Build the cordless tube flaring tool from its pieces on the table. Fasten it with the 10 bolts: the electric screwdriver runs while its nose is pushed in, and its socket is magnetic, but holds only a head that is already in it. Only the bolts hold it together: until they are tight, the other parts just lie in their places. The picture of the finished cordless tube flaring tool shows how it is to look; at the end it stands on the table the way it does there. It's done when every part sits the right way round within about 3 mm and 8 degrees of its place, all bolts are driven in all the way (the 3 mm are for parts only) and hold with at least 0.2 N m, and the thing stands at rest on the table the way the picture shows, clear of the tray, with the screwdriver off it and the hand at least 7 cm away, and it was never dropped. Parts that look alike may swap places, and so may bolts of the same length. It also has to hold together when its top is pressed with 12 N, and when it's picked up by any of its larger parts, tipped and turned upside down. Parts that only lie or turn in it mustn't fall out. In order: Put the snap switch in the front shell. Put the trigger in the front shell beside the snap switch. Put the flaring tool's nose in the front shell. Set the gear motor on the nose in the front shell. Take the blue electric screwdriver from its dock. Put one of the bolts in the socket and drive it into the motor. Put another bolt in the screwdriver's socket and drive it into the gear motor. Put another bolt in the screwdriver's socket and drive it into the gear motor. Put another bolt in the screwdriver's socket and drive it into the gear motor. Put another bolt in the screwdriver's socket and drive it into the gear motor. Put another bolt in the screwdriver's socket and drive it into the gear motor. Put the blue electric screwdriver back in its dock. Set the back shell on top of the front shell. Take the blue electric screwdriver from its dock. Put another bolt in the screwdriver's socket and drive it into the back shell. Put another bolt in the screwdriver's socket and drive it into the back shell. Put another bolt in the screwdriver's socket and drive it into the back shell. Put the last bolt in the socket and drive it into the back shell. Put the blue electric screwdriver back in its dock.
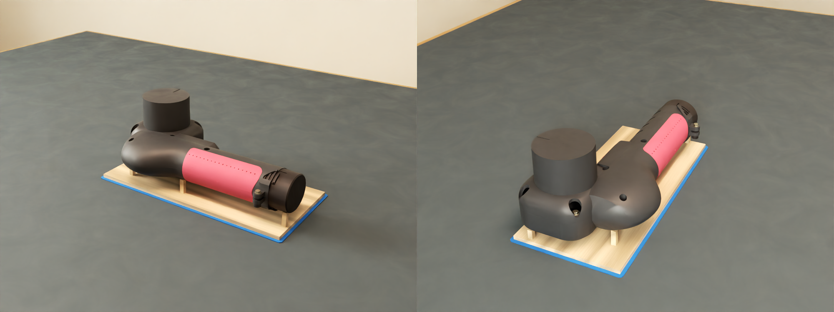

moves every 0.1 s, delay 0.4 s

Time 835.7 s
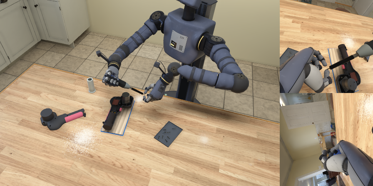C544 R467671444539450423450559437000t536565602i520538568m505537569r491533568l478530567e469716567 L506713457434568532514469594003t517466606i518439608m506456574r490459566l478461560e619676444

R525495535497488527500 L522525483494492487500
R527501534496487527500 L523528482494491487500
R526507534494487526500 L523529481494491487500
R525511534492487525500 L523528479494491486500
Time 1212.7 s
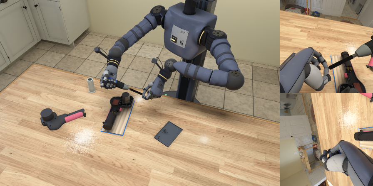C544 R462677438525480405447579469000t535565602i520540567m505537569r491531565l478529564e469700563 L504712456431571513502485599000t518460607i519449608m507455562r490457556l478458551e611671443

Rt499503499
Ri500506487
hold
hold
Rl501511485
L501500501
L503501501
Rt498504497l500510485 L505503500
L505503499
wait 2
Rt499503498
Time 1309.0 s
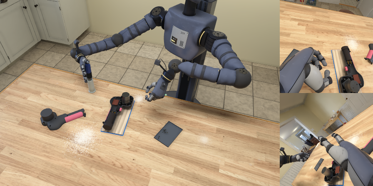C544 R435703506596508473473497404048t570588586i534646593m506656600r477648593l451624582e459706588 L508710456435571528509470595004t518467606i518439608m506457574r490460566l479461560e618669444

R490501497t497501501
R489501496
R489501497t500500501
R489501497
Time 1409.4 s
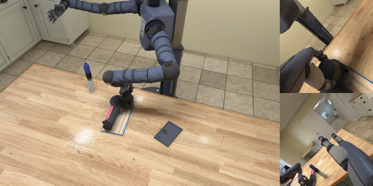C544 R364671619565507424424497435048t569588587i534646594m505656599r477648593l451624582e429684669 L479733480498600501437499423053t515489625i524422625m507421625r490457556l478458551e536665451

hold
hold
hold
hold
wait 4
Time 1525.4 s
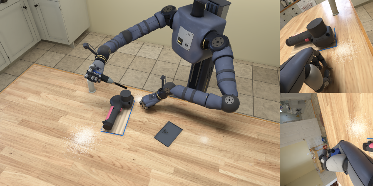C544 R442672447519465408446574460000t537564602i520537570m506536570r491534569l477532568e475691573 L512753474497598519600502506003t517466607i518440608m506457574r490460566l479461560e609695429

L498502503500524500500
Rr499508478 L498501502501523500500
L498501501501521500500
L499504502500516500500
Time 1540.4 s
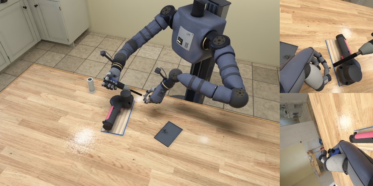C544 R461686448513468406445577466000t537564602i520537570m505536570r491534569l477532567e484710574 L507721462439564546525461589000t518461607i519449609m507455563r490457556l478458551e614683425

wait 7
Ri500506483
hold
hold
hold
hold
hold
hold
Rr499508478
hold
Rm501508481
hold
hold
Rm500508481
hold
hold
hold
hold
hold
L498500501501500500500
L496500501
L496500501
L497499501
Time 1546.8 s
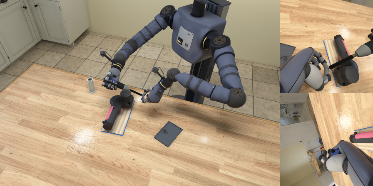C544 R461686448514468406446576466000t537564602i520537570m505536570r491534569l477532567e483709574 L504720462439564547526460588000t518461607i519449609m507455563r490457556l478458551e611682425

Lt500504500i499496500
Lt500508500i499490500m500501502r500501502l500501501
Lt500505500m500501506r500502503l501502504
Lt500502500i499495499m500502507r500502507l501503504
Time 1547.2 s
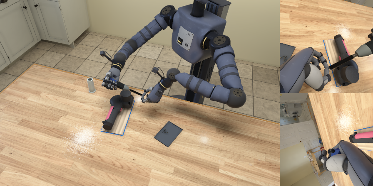C544 R461686448514468406446577466000t537564602i520537570m506536570r491534569l477532567e483709575 L504720462439564547526460588000t518461607i520449609m507455563r490457556l478458551e611682425

Lm499501507r500500505l501501505
Rm500508481 Lm499500505r500501503
Rl500506478 Lm500499504r500500502l501500502
Lr500500502l500500502
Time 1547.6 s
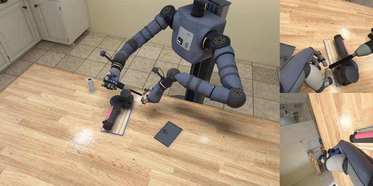C544 R461686448514468406446577466000t537564602i520537570m506536570r491533569l478532567e483709574 L504720463439564547526460588005t518468607i519439609m507456567r490458558l478460553e611682425

Lr500500502
Rl501507478 Lr500500502l500500502
hold
Ri501505482 Lr500501501
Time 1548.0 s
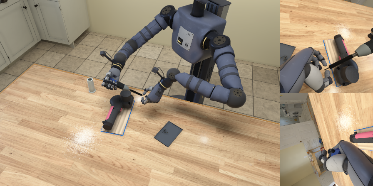C544 R461686448514468406446577466000t537564602i520537570m506536570r491533569l477532567e484709574 L504720463439564547526460588004t518467607i518439608m507457574r490459563l479461557e611682425

Lr500501501
hold
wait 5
Rm499508482
hold
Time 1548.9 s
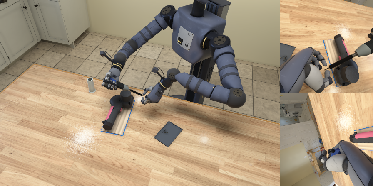C544 R461686448514468406446577466000t537564602i520537570m506536570r491533569l477532567e484709574 L504720462439564547526460588004t518467607i518439608m507456574r490460566l479461559e611682425

hold
hold
Ri500506483
hold
Rm500508481
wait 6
Rr500509478
hold
hold
Ri501506483m501508481
hold
hold
hold
hold
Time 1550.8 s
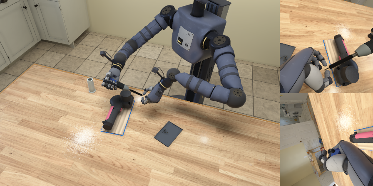C544 R461686448514468406446577466000t537564602i520537570m506536570r491534569l477532567e484709574 L504720462439564547526460588004t518467607i518439608m507456574r490460566l479461559e611682425

hold
hold
Rm500508482
hold
hold
hold
Rr499508478
hold
hold
Rl501507478
Rm499508481
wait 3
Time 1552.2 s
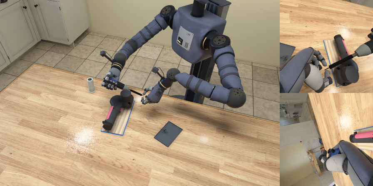C544 R461686448514468406446577466000t537564602i520537570m505536570r491533569l477532567e484709574 L504720462439564547526460588004t518467607i518439608m507456574r490460566l479461559e611682425

hold
R500498501 L501500500
R496495502501500501500 L505499498
R494490503501501503500m500508481 L510498497
R504488508502501510500 L510497497
R517487514502501518500e505512508 L508497499
R528488519503502525500 L505498500
R534487521503503529500i500506483e515524509 L502499500
R536487523503504531500
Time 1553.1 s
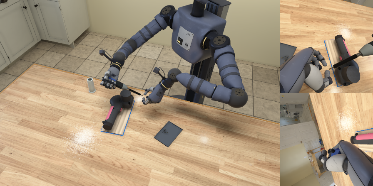C544 R459683449514469406442574467000t537564602i520537570m505536570r491533569l478532567e482708576 L506720461439564547526460588004t518467607i518439608m507456574r490460566l479461559e614681425

R537487523503504531500
R536486522503503531500
R534489521503502529500e499503514
R529495518503502524500
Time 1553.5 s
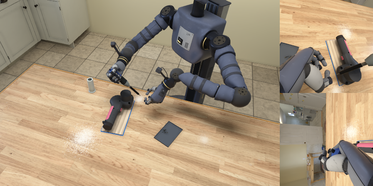C544 R470679457521478405420551470000t537564602i520537570m505536570r491533569l478532567e486715579 L508719461439564547526460588004t518467607i518439608m507456574r490460566l479461559e616681425

R522502514502502518500m501508482e501504513
R512511508501501510500
R504517503501500504500
R501516500
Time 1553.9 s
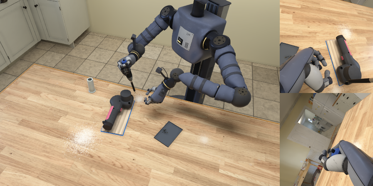C544 R485675466523492403404510476000t537564602i520537570m505536570r491533569l478532567e488720585 L508719461439564547526460588004t518467607i518439608m507456574r490460566l479461559e616681425

R501510500 L500500500
R501504500
Rm500508482
hold
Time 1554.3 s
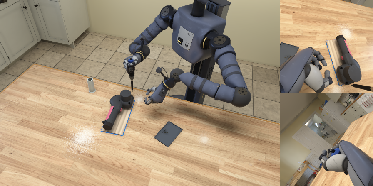C544 R491679470522498403403494478000t537564602i520537570m506536570r491533569l478532567e490723590 L508719461439564547526460588004t518467607i518439608m507456574r490460566l479461559e616681425

R500499501i501506483
Rl500507478
R500499500501500501500
hold
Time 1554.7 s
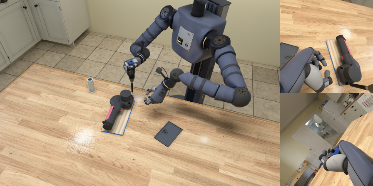C544 R491682470523498403403494478000t537564602i520537570m506536570r491533569l478532567e492725590 L508719461439564547526460588004t518467607i518439608m507456574r490460566l479461559e616681425

hold
hold
hold
hold
Rl501507478
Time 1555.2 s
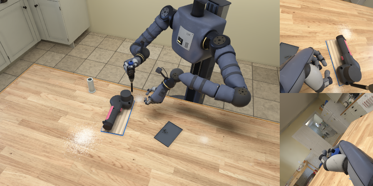C544 R491682470523498403403493478000t537564602i520537570m506536570r491533569l477532567e492724590 L508719461439564547526460588004t518467607i518439608m507456574r490460566l479461559e616681425

hold
hold
hold
hold
Rm499508482
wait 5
Rm500508481
hold
hold
hold
hold
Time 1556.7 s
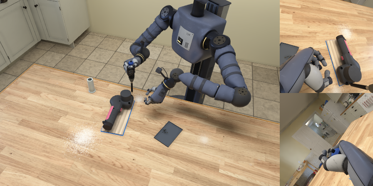C544 R491682470523498403403493478000t537564602i520537570m505536570r491533569l478532567e492724590 L508719461439564547526460588004t518467607i518439608m507456574r490460566l479461559e616681425

Rr500509478
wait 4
Rm501508482
hold
hold
hold
Rr499509478
hold
Rm500508482
hold
hold
hold
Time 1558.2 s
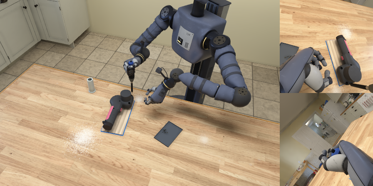C544 R491682470523498403403493478000t537564602i520537570m506536570r491533569l478532567e492724590 L508719461439564547526460588004t518467607i518439608m507456574r490460566l479461559e616681425

hold
R501501501
R500506500
R500510499i500506483e503504503
R500511499
R501510499e503504503
hold
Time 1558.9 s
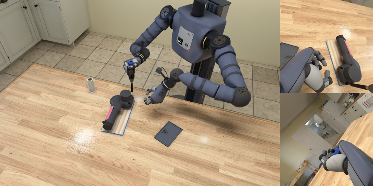C544 R491682470523498403403493478000t537564602i520537570m506536570r491533569l478532567e492725591 L508719461439564547526460588004t518467607i518439608m507456574r490460566l479461559e616681425

R500501500m499508482
hold
hold
hold
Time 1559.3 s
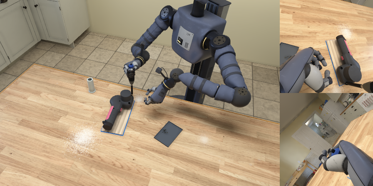C544 R491687470523498403403493478000t537564602i520537570m506536570r491533569l478532567e494727592 L508719461439564547526460588004t518467607i518439608m507456574r490460566l479461559e616681425

Ri501506483
hold
hold
Rm500508481
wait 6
Rm501508482
hold
hold
hold
hold
hold
Rm500508482
hold
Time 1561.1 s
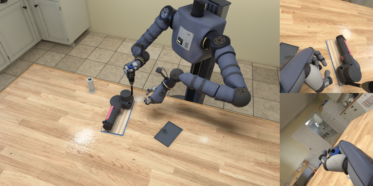C544 R491687470523498403403493478000t537564602i520537570m506536570r491533569l478532567e494727592 L508719461439564547526460588004t518467607i518439608m507456574r490460566l479461559e616681425

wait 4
R501500500
R501501500
R500502500r499509478
R500501500
R501500500
hold
R501500501m499508482
R501500502
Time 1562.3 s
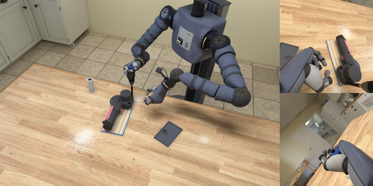C544 R491688470523498403403493478000t537564602i520537570m506536570r491533569l478532567e495728592 L508719461439564547526460588004t518467607i518439608m507456574r490460566l479461559e616681425

R500500502
R499500501
R499500500
R499500499
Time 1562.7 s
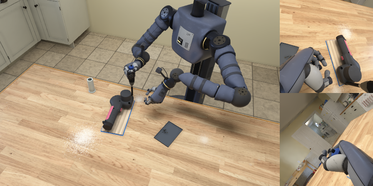C544 R491689470523498403403493478000t537564602i520537570m505536570r491533569l478532567e495728592 L508719461439564547526460588004t518467607i518439608m507456574r490460566l479461559e616681425

R500500499m500508481
R501500499l500507478
R502500500
R502500501
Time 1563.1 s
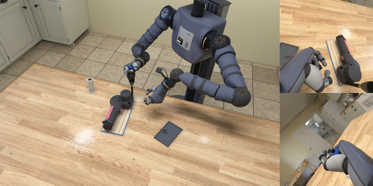C544 R491689470523498403403493478000t537564602i520537570m505536570r491533569l478532567e495728592 L508719461439564547526460588004t518467607i518439608m507456574r490460566l479461559e616681425

R501500501
R499501501
Rl501507478
R499501500e499499501
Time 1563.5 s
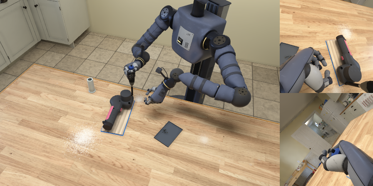C544 R491689470522499403403493478000t537564602i520537570m505536570r491533569l477531567e495728592 L508719461439564547526460588004t518467607i518439608m507456574r490460566l479461559e616681425

hold
R500502500
R501502500
Rm501508482
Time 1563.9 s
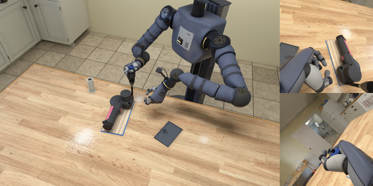C544 R491689470523499403403493478000t537564602i520537570m505536570r491533569l477531567e495728592 L508719461439564547526460588004t518467607i518439608m507456574r490460566l479461559e616681425

hold
hold
hold
hold
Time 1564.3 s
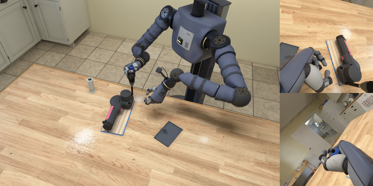C544 R491689470523499403403493478000t537564602i520537570m505536570r491533569l478532567e495728592 L508719461439564547526460588004t518467607i518439608m507456574r490460566l479461559e616681425

Rm500508482
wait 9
Rm499508482
hold
hold
hold
hold
hold
Ri500506484
Rm500508482
hold
hold
hold
R500499500
R500496500
R500495501
R500494501
R500495501e497497499
R500496500500500500500
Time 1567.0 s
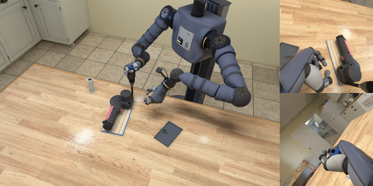C544 R491689470523499403403493478000t537564602i520537570m505536570r491533569l478532567e495727592 L508719461439564547526460588004t518467607i518439608m507456574r490460566l479461559e616681425

R500498500
hold
Rm501508481
Ri501506483
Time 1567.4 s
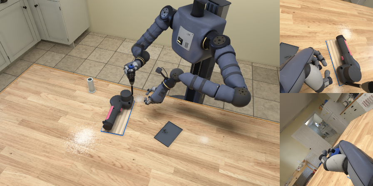C544 R491687470523498403403493478000t537564602i520537570m505536570r491533569l478531567e494727592 L508719461439564547526460588004t518467607i518439608m507456574r490460566l479461559e616681425

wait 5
Rm500508482
hold
hold
hold
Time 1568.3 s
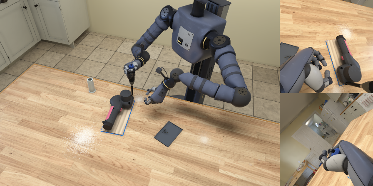C544 R491687470523498403403493478000t537564602i520537570m506536570r491533569l478531567e495727592 L508719461439564547526460588004t518467607i518439608m507456574r490460566l479461559e616681425

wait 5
Rr500509478
hold
hold
hold
hold
Rm499508482
Rr499509478
hold
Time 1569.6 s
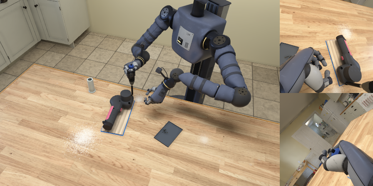C544 R491687470523498403403493478000t537564602i520537570m506536570r491533569l478531567e495727592 L508719461439564547526460588004t518467607i518439608m507456574r490460566l479461559e616681425

R500501501
R500503501
R500503502
R501502501e499499503
R501501501m500508482
R500500501
R499500501i501506484
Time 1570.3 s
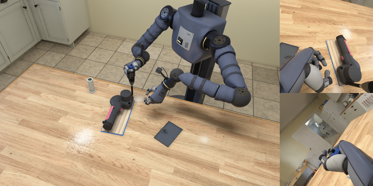C544 R491688470523498403403493478000t537564602i520537570m505536570r491533569l478531567e495728592 L508719461439564547526460588004t518467607i518439608m507456574r490460566l479461559e616681425

R498500500
R499500499
R501500499
hold
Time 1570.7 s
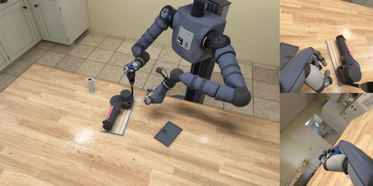C544 R491689470523498403403493478000t537564602i520537570m505536570r491533569l478531567e495728593 L508719461439564547526460588004t518467607i518439608m507456574r490460566l479461559e616681425

R502499500
hold
R501499501m501508481
hold
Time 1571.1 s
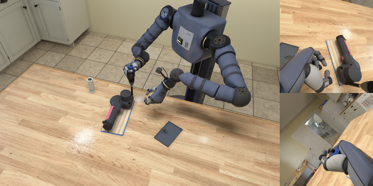C544 R491689470522498403403493478000t537564602i520537570m505536570r491533569l478531567e495728593 L508719461439564547526460588004t518467607i518439608m507456574r490460566l479461559e616681425

R499499501
R498499500i500506484
hold
R500500499
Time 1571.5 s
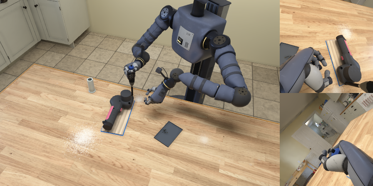C544 R491689470523498403403493478000t537564602i520537570m505536570r491533569l478531567e495728593 L508719461439564547526460588004t518467607i518439608m507456574r490460566l479461559e616681425

R501500499
R501500500m500508482
R501500501
R501501501
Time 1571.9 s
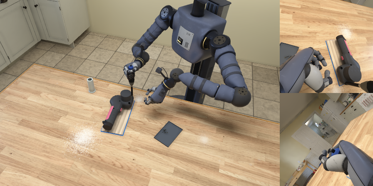C544 R491689470523498403403493478000t537564602i520537570m506536570r491533569l478531567e495728592 L508719461439564547526460588004t518467607i518439608m507456574r490460566l479461559e616681425

hold
hold
hold
hold
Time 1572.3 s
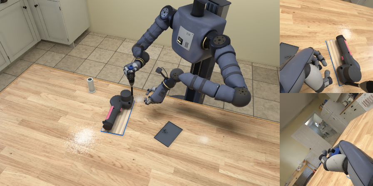C544 R491689470523498403403493478000t537564602i520537570m506536570r491533569l478531567e496728593 L508719461439564547526460588004t518467607i518439608m507456574r490460566l479461559e616681425

hold
hold
hold
Ri501506484
hold
hold
Rm499508482
hold
hold
hold
hold
hold
Rm500508481
hold
hold
hold
hold
hold
hold
hold
hold
Rm501508482
hold
Rr499509478
hold
hold
hold
Rm500508482
Ri501506483
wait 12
Rm499508482
hold
R500500500i500506484
hold
R500501500
hold
Rm500508481
R500501501
R500500502
hold
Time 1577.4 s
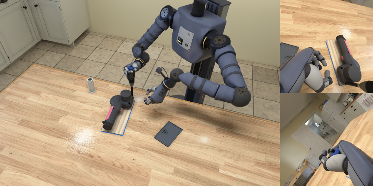C544 R491690470523498403403493478000t537564602i520537570m505536570r491533569l478531567e496728593 L508719461439564547526460588004t518467607i518439608m507456574r490460566l479461559e616681425

R500499501
hold
hold
hold
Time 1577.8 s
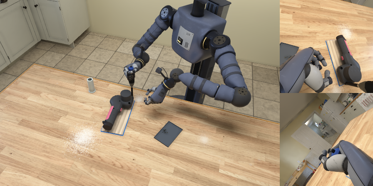C544 R491691470523498403403493478000t537564602i520537570m505536570r491533569l478531567e496729593 L508719461439564547526460588004t518467607i518439608m507456574r490460566l479461559e616681425

Rm501508482
Ri501506483
R501500500
hold
hold
hold
hold
Rm500508482
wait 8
Ri501506484
hold
hold
hold
hold
hold
hold
Rm499508482
hold
Rl500507478
hold
hold
R500498500
R500496500m500508482e495497500
R500495501l501507478
R499497501r500509478
hold
